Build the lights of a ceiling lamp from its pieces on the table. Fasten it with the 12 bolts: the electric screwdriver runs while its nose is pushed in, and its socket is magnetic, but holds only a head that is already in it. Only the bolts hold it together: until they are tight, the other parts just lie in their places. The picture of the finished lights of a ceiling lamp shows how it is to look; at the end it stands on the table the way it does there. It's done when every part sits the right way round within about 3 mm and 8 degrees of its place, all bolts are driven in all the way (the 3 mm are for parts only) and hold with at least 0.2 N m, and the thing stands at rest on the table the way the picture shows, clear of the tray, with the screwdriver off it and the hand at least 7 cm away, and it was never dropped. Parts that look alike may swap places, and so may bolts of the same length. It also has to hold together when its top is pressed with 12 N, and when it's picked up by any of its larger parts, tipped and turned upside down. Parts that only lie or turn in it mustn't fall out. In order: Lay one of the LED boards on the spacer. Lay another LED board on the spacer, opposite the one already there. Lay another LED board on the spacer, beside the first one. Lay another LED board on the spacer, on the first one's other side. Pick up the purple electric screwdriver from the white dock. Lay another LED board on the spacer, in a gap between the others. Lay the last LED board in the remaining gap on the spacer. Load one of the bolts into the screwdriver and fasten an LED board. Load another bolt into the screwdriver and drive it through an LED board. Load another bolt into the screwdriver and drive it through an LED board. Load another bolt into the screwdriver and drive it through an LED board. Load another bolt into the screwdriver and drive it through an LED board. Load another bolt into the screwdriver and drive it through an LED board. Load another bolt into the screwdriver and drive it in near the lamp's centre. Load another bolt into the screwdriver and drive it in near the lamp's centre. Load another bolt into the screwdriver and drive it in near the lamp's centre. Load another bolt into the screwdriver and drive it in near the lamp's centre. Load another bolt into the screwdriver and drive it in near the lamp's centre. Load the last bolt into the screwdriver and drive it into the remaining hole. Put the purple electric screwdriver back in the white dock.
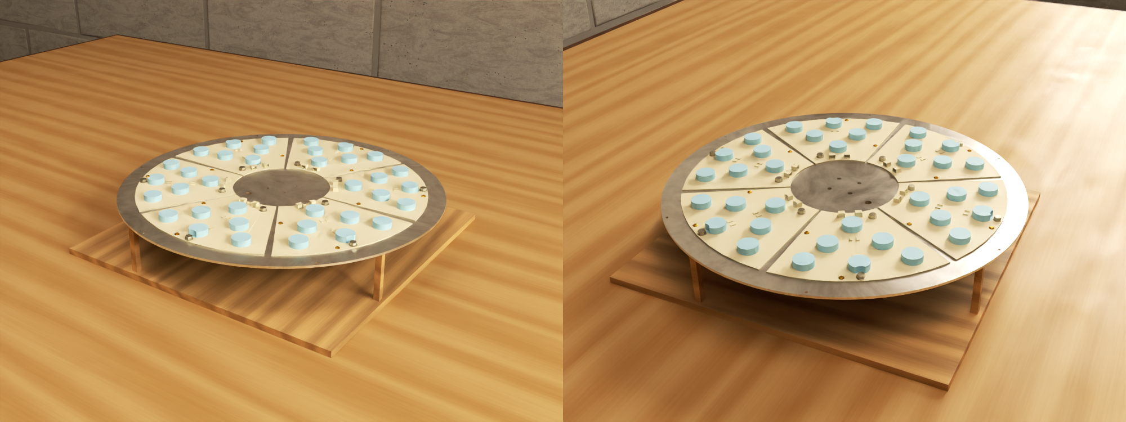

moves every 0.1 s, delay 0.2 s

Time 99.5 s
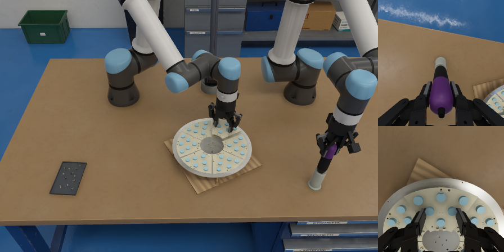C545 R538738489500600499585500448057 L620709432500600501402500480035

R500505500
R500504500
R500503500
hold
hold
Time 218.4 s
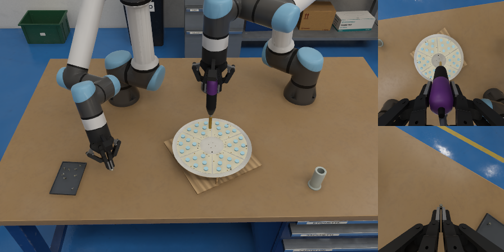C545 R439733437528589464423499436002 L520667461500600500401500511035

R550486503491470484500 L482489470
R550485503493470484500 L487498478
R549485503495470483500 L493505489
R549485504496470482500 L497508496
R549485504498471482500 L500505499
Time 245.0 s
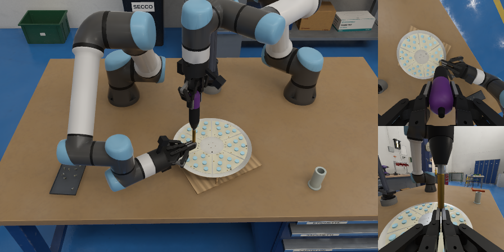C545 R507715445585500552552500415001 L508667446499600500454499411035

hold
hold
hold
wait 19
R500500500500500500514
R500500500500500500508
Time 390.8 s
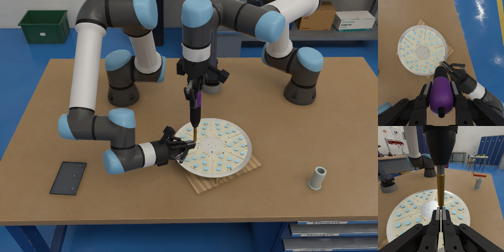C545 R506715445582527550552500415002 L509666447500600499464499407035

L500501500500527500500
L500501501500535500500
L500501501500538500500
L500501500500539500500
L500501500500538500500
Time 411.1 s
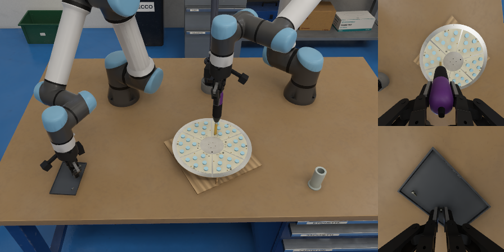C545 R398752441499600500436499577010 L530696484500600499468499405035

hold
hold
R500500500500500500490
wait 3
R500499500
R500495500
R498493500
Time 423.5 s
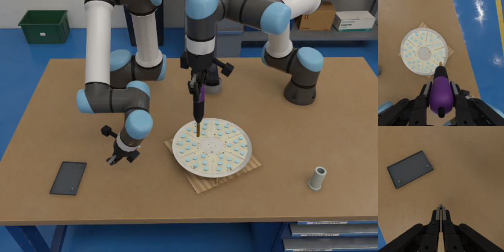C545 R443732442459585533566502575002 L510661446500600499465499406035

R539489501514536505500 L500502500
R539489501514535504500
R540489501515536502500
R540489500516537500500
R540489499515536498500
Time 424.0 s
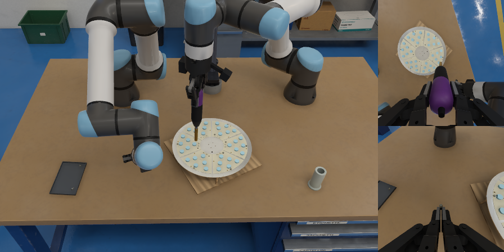C545 R465726443484570570598502520002 L510663445500600499465498406035

R540489499515536496500
R540489498514536494500
R540489497513538492500
R541488497512538491500
R538489498510535490500
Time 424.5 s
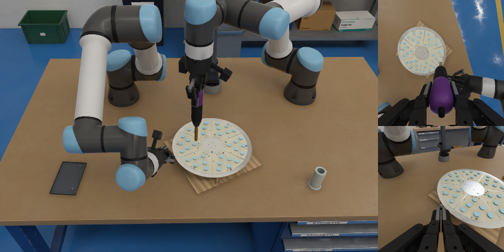C545 R487720444537549579590502457002 L510663445499600499465498407035

R533491500507530490500
R525493500505524492500
R516496501503516495500
R507498501501509497500
R502499500
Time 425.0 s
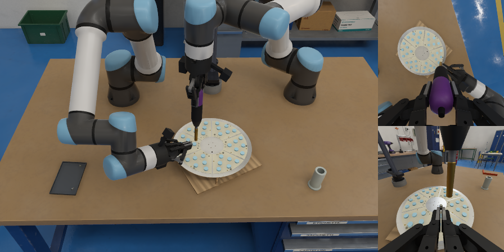C545 R505715444578529555557501418002 L510663445499600499465498406035

hold
hold
hold
hold
hold
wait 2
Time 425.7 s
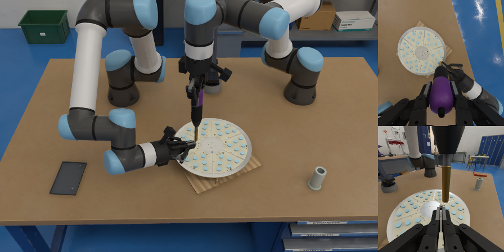C545 R506715445582527551552500415002 L510663445499600499465498407035

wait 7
L500500502
L500502504
L499503504
L499504504
L500504503
L500503502
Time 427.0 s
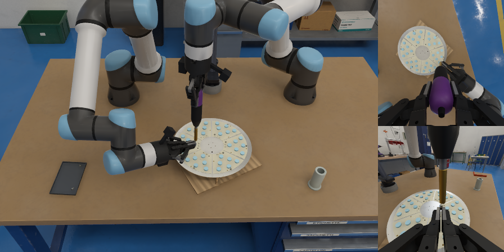C545 R506715445582527551552500415002 L510665447500600499465499407035

L500502500
L500500500
L500500500
L499500499
L498500499
L498500499
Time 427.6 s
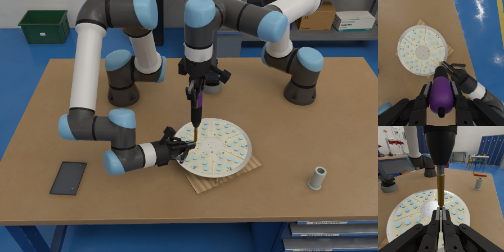C545 R506715445582527551552500415002 L510666447500600499465498407035

L499500500500505500500
L500501500500514500500
L500501501500524500500
L500501500500533500500
L500500500500538499500
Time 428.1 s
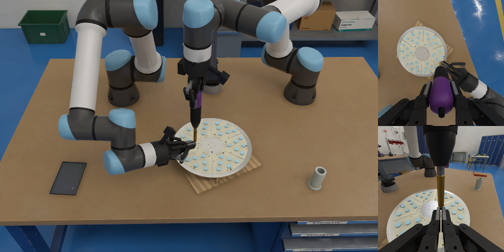C545 R506715445582528550552500415002 L509666447500600499451499413035

L500500500500538499500
L500500501500538500500
L500500501499538500500
L499499501499538499500
L499499500500538499500
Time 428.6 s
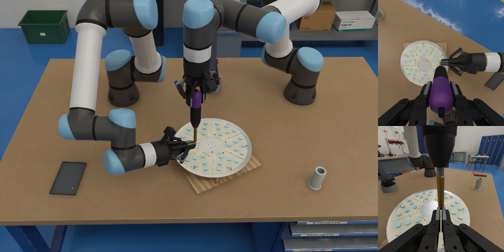C545 R506715445582527550552500415002 L509667447499600499406499466035

L500499500500527500500
L500499500500510500500
L500499500
hold
hold
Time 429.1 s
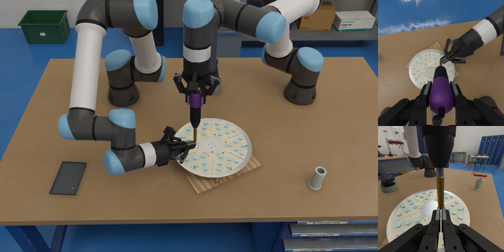C545 R506715445582527550552500415002 L509667447500600499401500511035

hold
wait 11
R500500500500500500514
R500500500500500500508
hold
hold
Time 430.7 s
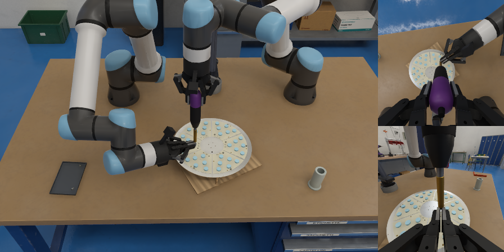C545 R506715445582527550552500415022 L509667447500600499401500511035

hold
L500499500
R499501499 L500498500
R496504497 L500493500
R490507496500501500500 L500489501
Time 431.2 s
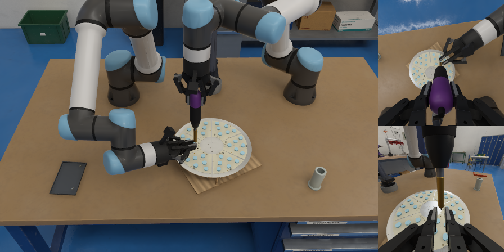C545 R506715445582527550552500415014 L509667447500600499401500511035

R480511495499503502500 L501491506
R469514495497505505500 L503498513
R459514498496509509500 L505510521
R451514501495514513496 L507521529
R449514504494517516500 L508528536
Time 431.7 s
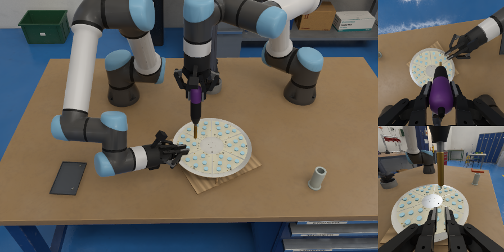C545 R495720442583533545547500412014 L510665451500600499401500511035

R449513506495519519500 L508530540
R449512507497519520500 L508531540501500500500
R450511506498519520500 L508530537
R449511506500520521500 L507528531
R449511506502520520500 L505524522
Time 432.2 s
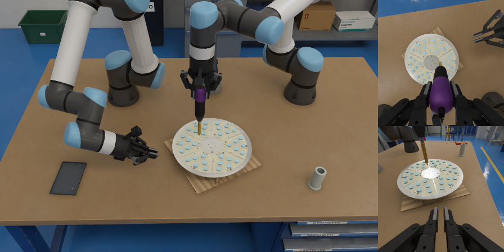C545 R467728445579560514515504401010 L514682471499600499401499511035

R449512506504520520500 L503518513
R450512506505519520500 L501512504
R449511507507520519500
R447511507508520519500 L500501500
R446511507510520518500
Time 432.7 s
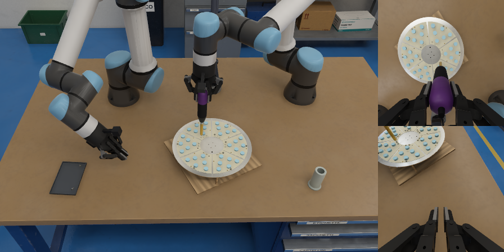C545 R439734448554584494476508403010 L516693480500600499401500511035

R447511508512521517500
R449512508513520516500
R450514507513520514500
R457515505513519512500
R467515504513516510500
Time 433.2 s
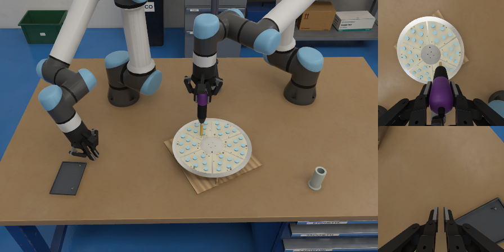C545 R410740452525597498438514423010 L516693480499600499401500511035

R480513503509511508500
R491511502506507505500
R498506500
R500503500501501501500
hold
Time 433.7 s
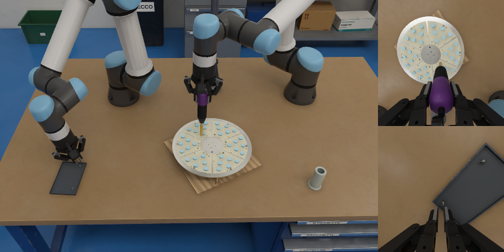C545 R397747454514599510420517442010 L516693480500600499401500511035

R500500500
hold
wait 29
R501500499
R502502497 L500500500
R502504496500501500500 L500502501
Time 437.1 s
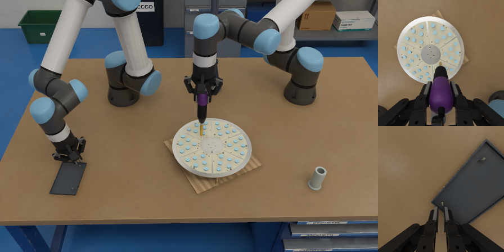C545 R397747454513599510420516442010 L516693480500600499401500511035

R502505496 L500503501
R502505497500501500500 L499503501
R502505498 L500503501
R501505498 L500503500
R500504499
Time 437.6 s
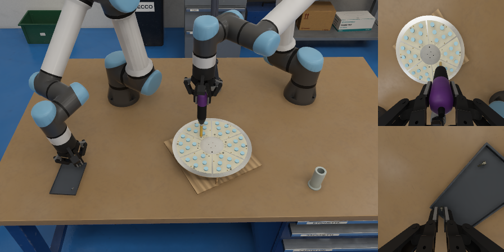C545 R398750452513599510419517443010 L516695480500600499401500511035

R500503500 L500500500
R500502500 L500500500
R500501500
hold
hold
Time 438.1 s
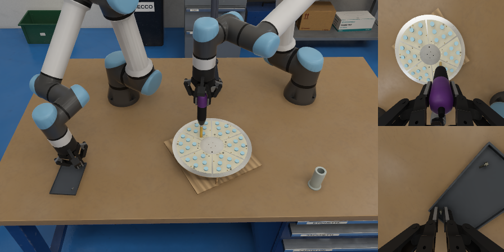C545 R399751452513599510419516443010 L516696480500600499401500511035

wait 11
L500500500
L500503500
L500505500
L500505500
L500505500
hold
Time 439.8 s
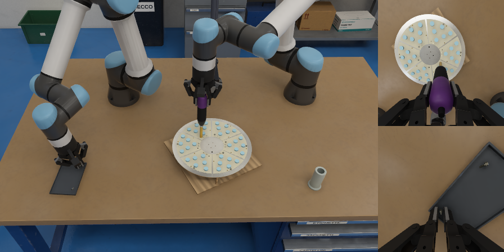C545 R399751452513599510419516443010 L516697480500600500401500511035

hold
hold
L500505500
hold
hold
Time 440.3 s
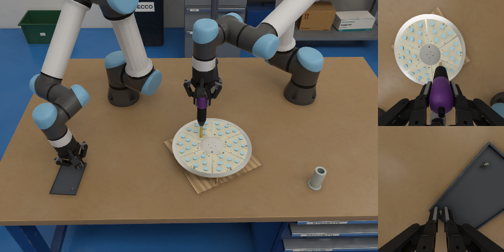C545 R399751452513599510419516443010 L516697480500600500401500511035

hold
hold
L501505500
hold
hold
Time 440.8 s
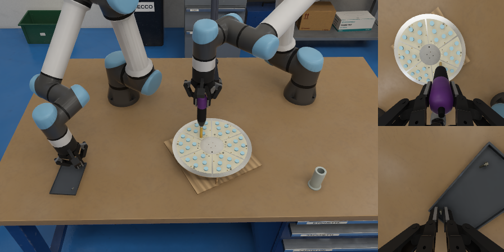C545 R399751452513599510419516443010 L516697480500600500401500511035

hold
hold
hold
L500505500
hold
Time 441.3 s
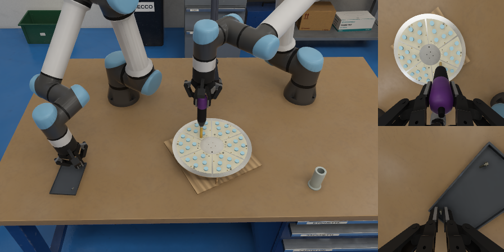C545 R399751452513599510419516443010 L516698480499600500401499511035

hold
hold
hold
L500505501
hold
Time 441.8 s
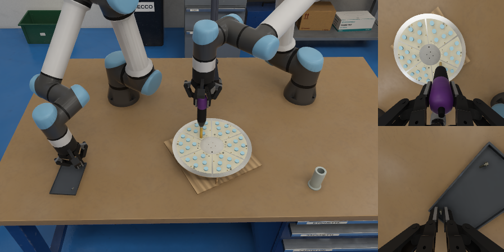C545 R399751452513599510419516443010 L516698480500600500401500511035

hold
hold
L500504500500501501500
hold
hold
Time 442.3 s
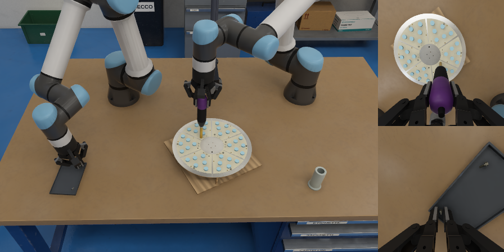C545 R399751452513599510419516443010 L516698480500600499401500511035

hold
hold
L500505500
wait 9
L500503500
L500501500
L500499501500499500500
L500499501500498500500
L500499501500498501500
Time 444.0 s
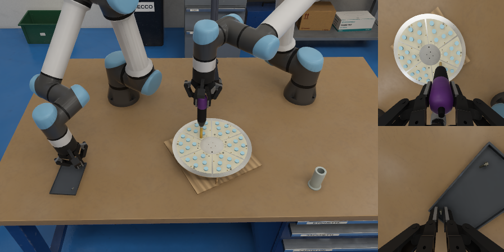C545 R399751452513599510419516443010 L516697480499600500401499511035

L500498500
L500497500500499500500
L500496500
L500495500
L500495500
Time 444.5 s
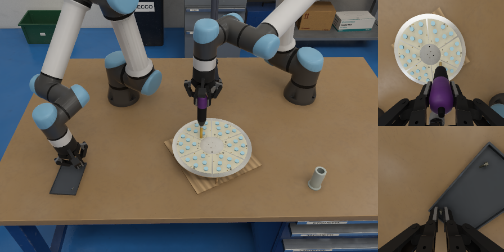C545 R399751452513599510419516443010 L516697480499600499400499508035

L500497500
hold
hold
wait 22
R500500500500500500490
hold
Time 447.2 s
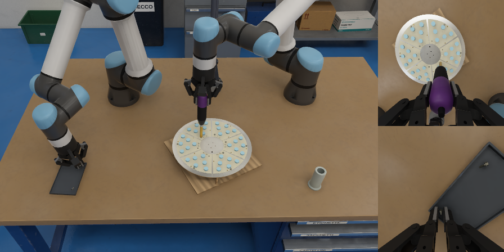C545 R399751452513599510419516443010 L516696480499600499400499508035

hold
hold
hold
R500498500
R500494500
R499493498499500501500
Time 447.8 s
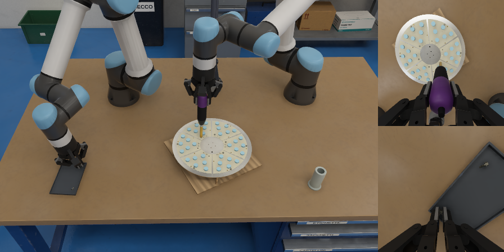C545 R399751452513599510419516443006 L516696480499600499400499508035

R497496496497500503500
R496499494495500506500
R496499493494500509500
R497501494495500508500
R498503496496500505500
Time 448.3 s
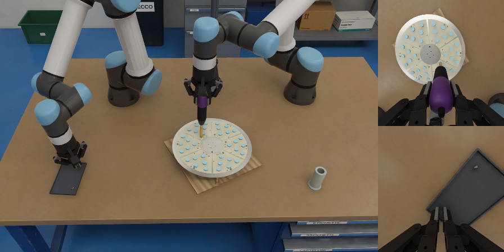C545 R397749449505600503418506442006 L516696480499600499400499508035

R498505497498500503500
R499506499
hold
R500501500
hold
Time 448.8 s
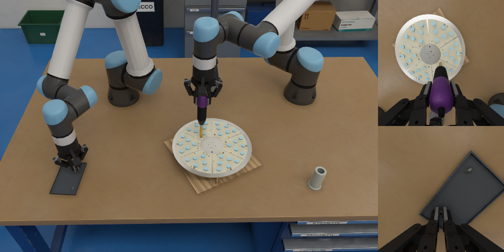C545 R396751448499600500418500442006 L516696480499600499400499508035

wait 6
R500500500500500500514
R500500500500500500504
hold
R500497500
R500494501
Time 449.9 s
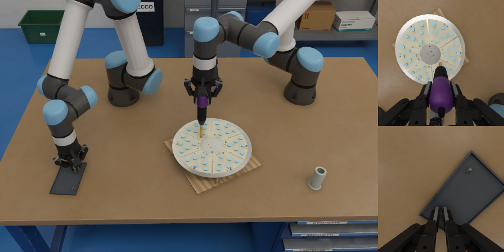C545 R396751448499600500418500442010 L516696480499600499400499508035

R498493504
R495494507
R495496507500501500500
R496498505
R498500503500500500500
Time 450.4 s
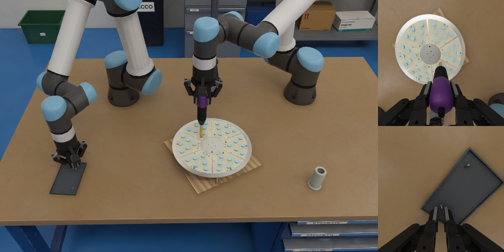C545 R395748450499600500418499443010 L516696480499600499400499508035

hold
hold
R500500500500500500503
R500500500500500500503
R500500500500500500503
R500500500500500500495
